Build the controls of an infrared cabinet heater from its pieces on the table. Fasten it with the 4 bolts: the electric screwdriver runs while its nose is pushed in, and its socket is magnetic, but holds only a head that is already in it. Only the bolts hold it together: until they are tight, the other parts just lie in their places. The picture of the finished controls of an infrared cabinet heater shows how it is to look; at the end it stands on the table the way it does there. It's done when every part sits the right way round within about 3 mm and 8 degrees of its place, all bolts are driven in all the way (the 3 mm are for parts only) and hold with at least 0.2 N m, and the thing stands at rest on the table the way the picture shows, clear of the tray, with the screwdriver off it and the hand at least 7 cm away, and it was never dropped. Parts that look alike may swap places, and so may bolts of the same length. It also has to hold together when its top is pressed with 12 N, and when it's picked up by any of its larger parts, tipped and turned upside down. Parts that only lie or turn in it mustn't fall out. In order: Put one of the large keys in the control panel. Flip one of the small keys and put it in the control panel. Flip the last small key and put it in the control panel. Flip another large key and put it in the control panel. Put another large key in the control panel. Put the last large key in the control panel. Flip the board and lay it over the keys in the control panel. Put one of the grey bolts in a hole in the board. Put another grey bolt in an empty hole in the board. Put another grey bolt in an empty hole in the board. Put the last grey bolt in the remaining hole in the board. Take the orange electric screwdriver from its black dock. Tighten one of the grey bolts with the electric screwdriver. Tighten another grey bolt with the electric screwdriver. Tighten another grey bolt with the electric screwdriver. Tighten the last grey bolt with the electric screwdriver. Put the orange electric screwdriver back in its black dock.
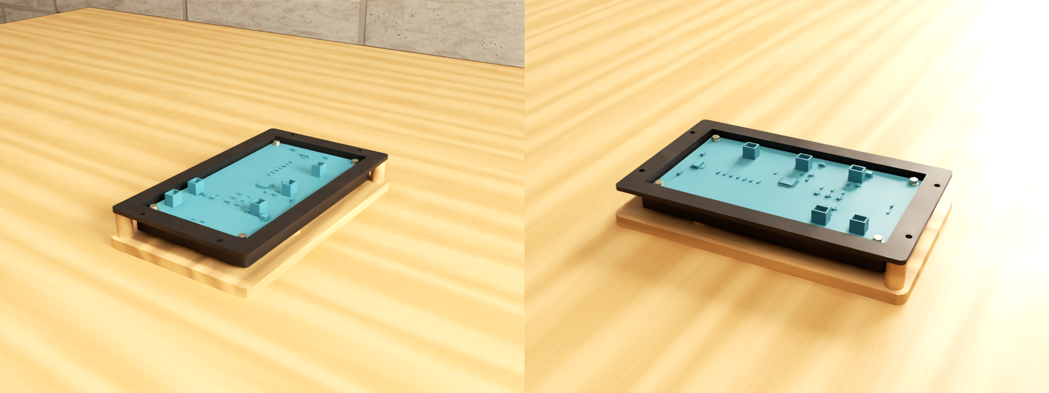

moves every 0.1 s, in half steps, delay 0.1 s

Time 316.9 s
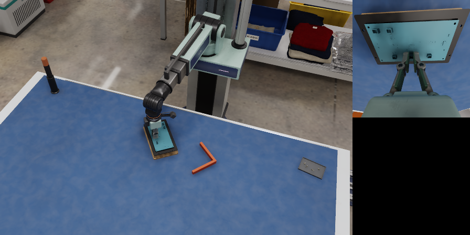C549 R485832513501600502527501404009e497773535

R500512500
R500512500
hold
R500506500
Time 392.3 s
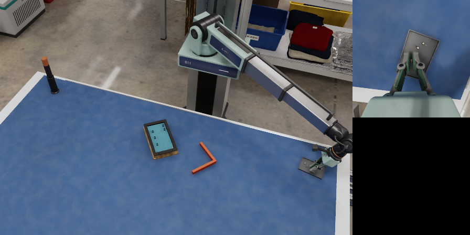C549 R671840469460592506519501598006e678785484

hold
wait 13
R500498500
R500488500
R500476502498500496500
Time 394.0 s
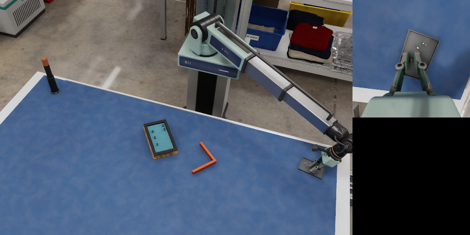C549 R671840469460592506519501598013e678785484

R498466502498500482500
R496466502495500467500
R494478501494500459500
R494490501494500459516
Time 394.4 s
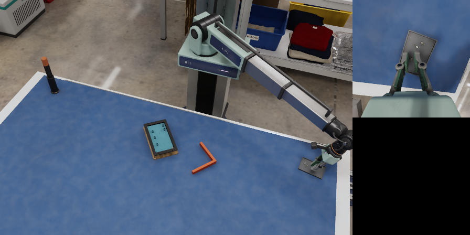C549 R671836469465594506519501598013e673779485

R496498500495500467500
R498500500496500478500
R500500500497500488500
hold
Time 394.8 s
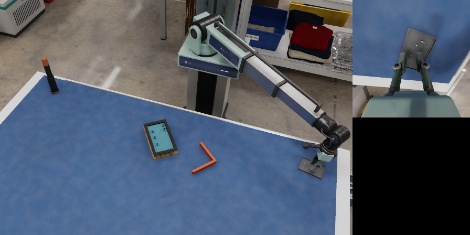C549 R670835469486599502519500598022e662776488

hold
hold
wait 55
R500504500500504500484
R500514500500510498500
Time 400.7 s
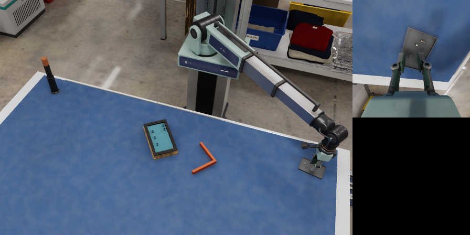C549 R670835469490599502519500598029e661776488

R498522500500512498500
R498526500500512498500
R498526500
R500524500
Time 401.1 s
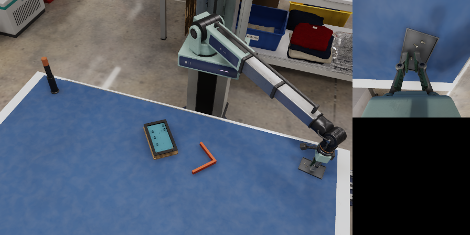C549 R670838469491600502525500597013e660779488

R500518500500502500500
R500512500
R500508500
hold
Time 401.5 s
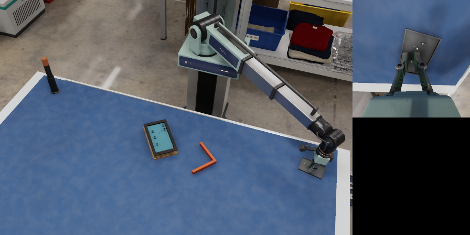C549 R670841469491600502527500596013e660781488

R500504500
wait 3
R500504500500500500494
R500504500500500500494
R500504500500500500494
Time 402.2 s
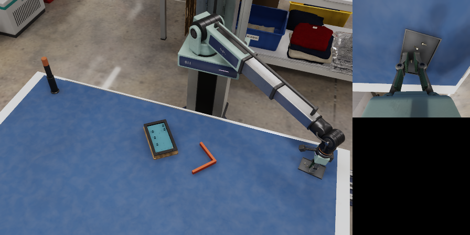C549 R670841469491600502527500596012e660782488

R500498500
hold
hold
R500504500
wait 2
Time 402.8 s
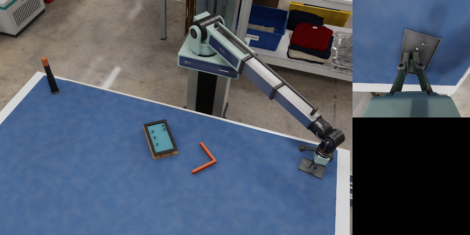C549 R670841469491600502527500596007e660782488

hold
hold
hold
hold
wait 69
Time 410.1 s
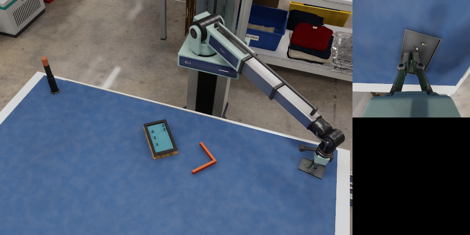C549 R670841469491600502527500596006e660782488

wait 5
R500496498
R500480498
R488460503500506502500
R467438511502518502500
R437434522502534502500
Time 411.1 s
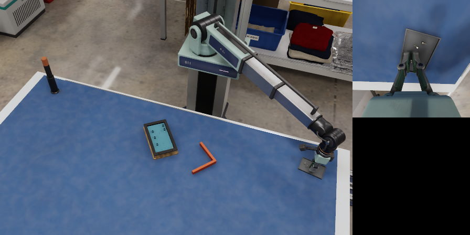C549 R670839469491600502527500596006e660779488

R409442529502550502500
R384460536500560502500
R370476537500566500500
R367488539498568498500
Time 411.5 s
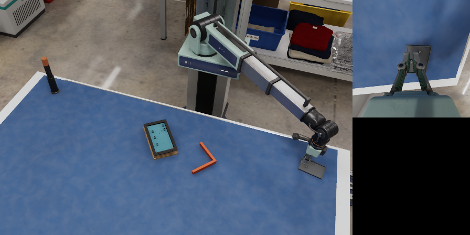C549 R656829473491599505550500587006e648771491

R369492541498568498500
R371496541498568498500
R373496539498568498500
R373500539496568498500
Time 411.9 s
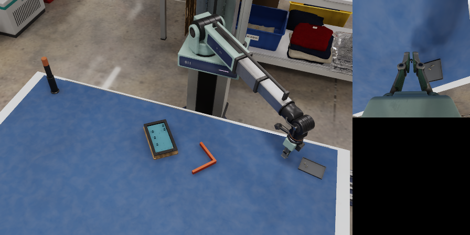C549 R635827480494600507580500560006e626769499

R373504539496568498500
R371504543496568500500
R369500543496568500500
R367496545498568500500
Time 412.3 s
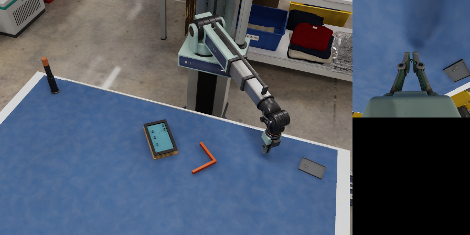C549 R614827487498600506597500525006e605769507

R367494543500568500500
R369494543506568501500
R371496541510568499500
R373498541515568495500
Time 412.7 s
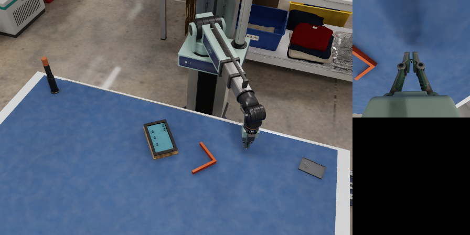C549 R591826494501600506599500485006e584768516

R373500539519568494500
R373500541521568490500
R373498539525566487500
R373498539526564481500
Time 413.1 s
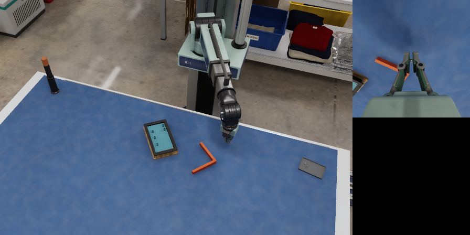C549 R570826501509599514585500447006e563769519

R374500533527562475500
R378502530525560470500
R383502526526558466500
R387502527524558464500
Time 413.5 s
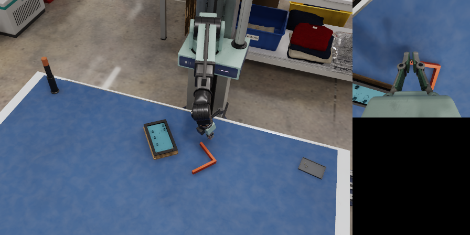C549 R552826506526594521563500423006e536771520

R386502531520558462500
R384504534516556459500
R382504538512556457500
R379504540508556457500
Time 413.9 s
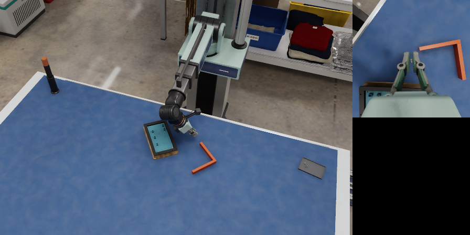C549 R530826512556581518530500405007e508777526

R381506544507556454500
R385508547502556456500
R387508545498556456500
R389508541494556457500
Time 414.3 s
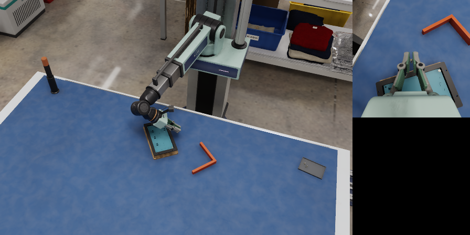C549 R510827519578562498497501400007e481786540

R389508539490558457500
R393506539486558456500
R395504542484556458500
R403504540482552462500
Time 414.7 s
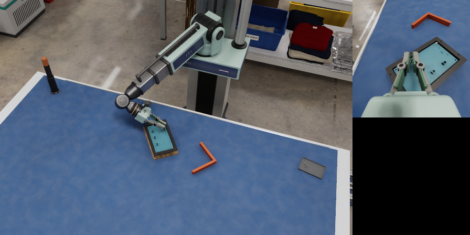C549 R491828526586540468465501407007e461798560

R414508537481548468500
R437512530484538476500
R462518516489524485500
R483518506
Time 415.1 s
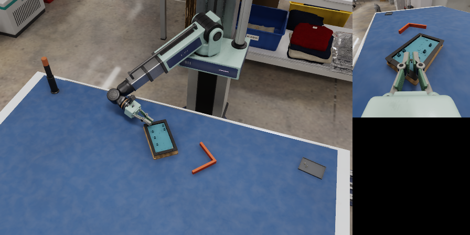C549 R476829532579518441440501420006e452809578

hold
R498506500
hold
hold
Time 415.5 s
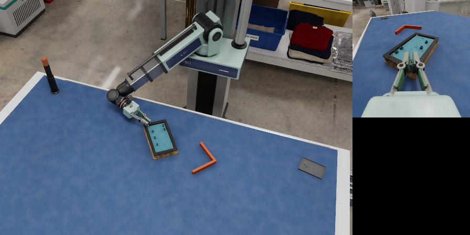C549 R474831533576514437436501423006e451813581

hold
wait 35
R500504498
R500510496498502500500
R498514496
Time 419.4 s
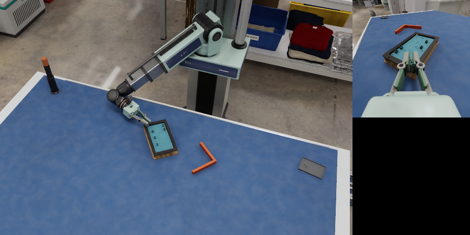C549 R474832533576515437436501423006e451813581

R498514498
R498512500
R500510500
R500508500
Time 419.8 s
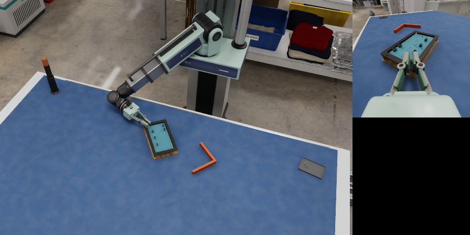C549 R473834533576514436435501424006e451815581

R500508500
R500508500
R500510500
hold
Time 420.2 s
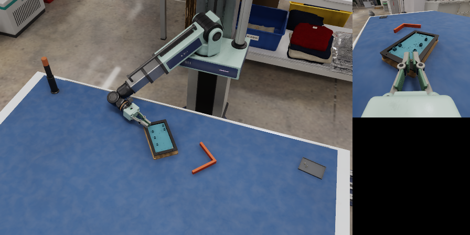C549 R473835533576513436435501424007e451816581

R500510500
R500512500
hold
hold
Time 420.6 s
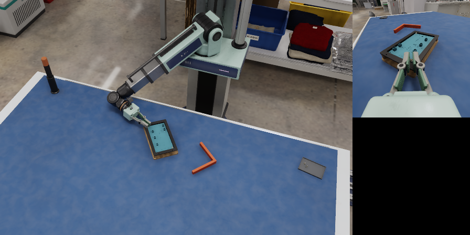C549 R473835533576513436435501424006e451817581

hold
hold
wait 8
R500506500
R500500500
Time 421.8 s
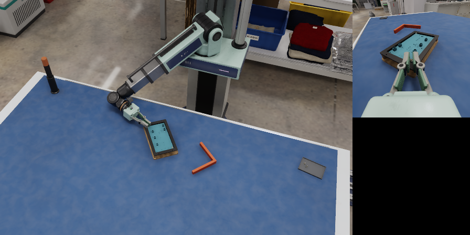C549 R473835533576512436435500424006e451817581

hold
R500498500502500502507
hold
R500500500
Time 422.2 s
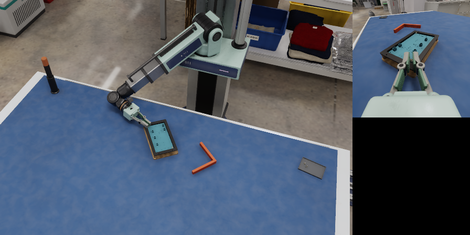C549 R473834533576513436435501424006e451816581

hold
hold
hold
hold
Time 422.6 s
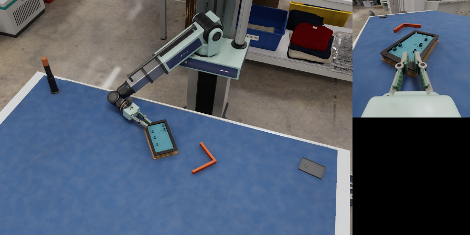C549 R473834533576514436435501424014e451816581

hold
hold
hold
hold
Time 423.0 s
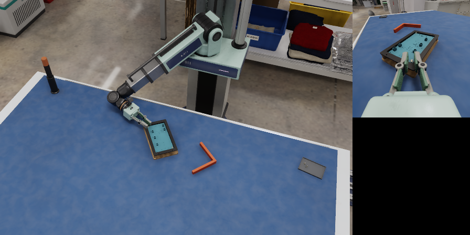C549 R473834533576514436435501424014e451816581

hold
hold
hold
hold
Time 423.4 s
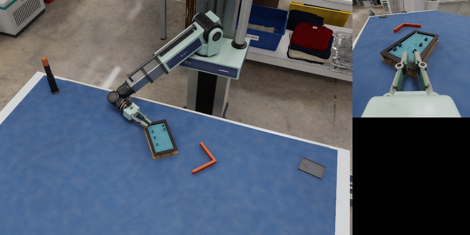C549 R473834533576514436435501424014e451816581

hold
hold
hold
hold
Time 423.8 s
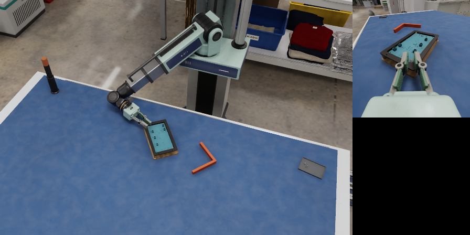C549 R473834533576514436435501424014e451816581

hold
hold
hold
hold
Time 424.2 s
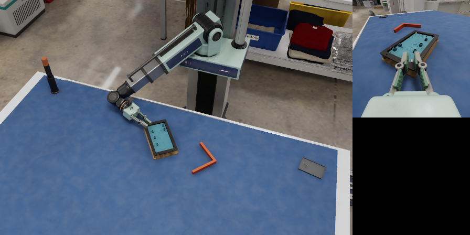C549 R473834533576514436435501424014e451816581

hold
hold
hold
hold
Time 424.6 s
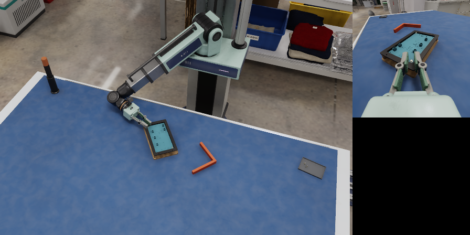C549 R473834533576514436435501424014e451816581

hold
hold
hold
hold
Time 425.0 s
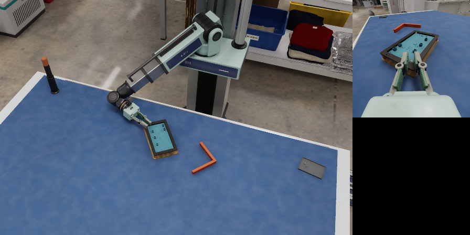C549 R473834533576514436435501424014e451816581

hold
hold
hold
hold
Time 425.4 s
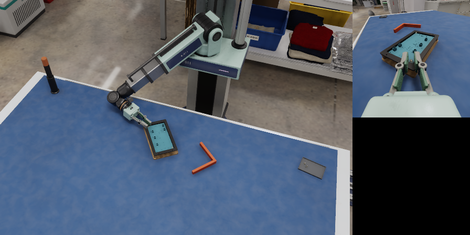C549 R473834533576514436435501424014e451816581

hold
hold
hold
hold
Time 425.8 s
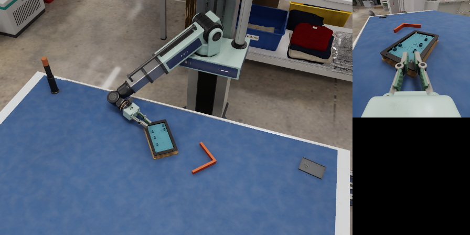C549 R473834533576514436435501424014e451816581

hold
hold
hold
hold
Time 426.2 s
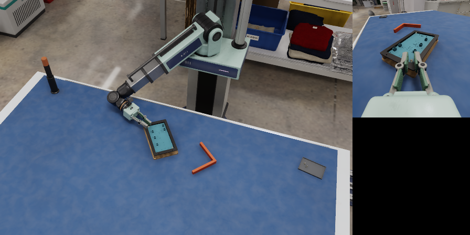C549 R473834533576514436435501424014e451816581

hold
hold
hold
hold
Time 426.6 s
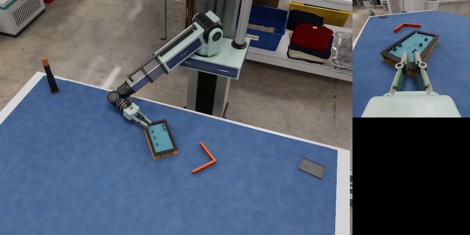C549 R473834533576514436435501424014e451816581

hold
hold
hold
hold
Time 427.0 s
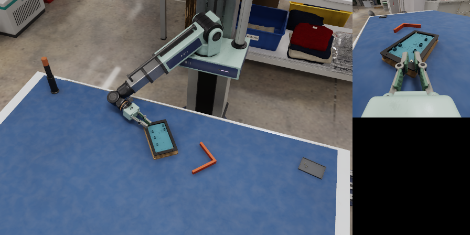C549 R473834533576514436435501424014e451816581

hold
hold
hold
hold
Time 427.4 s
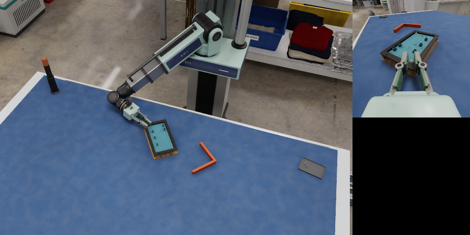C549 R473834533576514436435501424014e451816581

hold
hold
hold
hold
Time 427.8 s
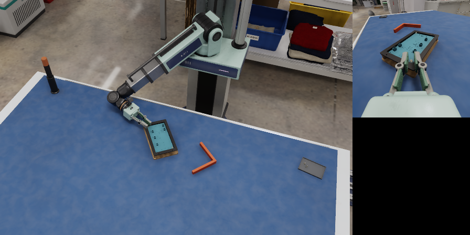C549 R473834533576514436435501424014e451816581

hold
hold
hold
hold
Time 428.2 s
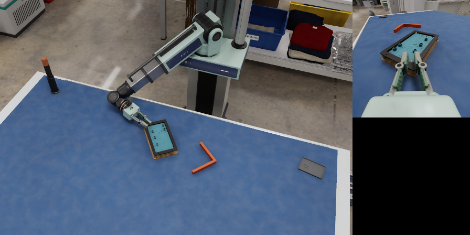C549 R473834533576514436435501424014e451816581

hold
hold
hold
hold
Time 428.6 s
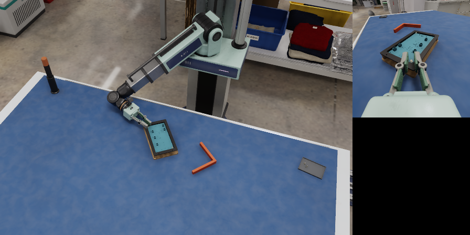C549 R473834533576514436435501424014e451816581

hold
hold
hold
hold
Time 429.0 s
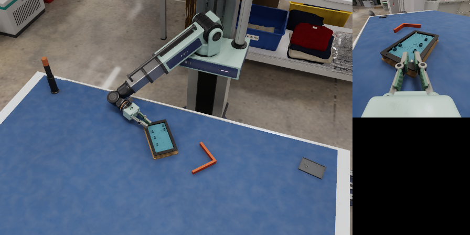C549 R473834533576514436435501424014e451816581

hold
hold
hold
hold
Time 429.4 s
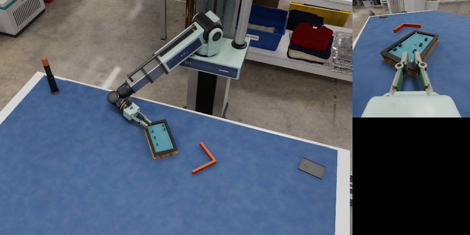C549 R473834533576514436435501424014e451816581

hold
hold
hold
hold
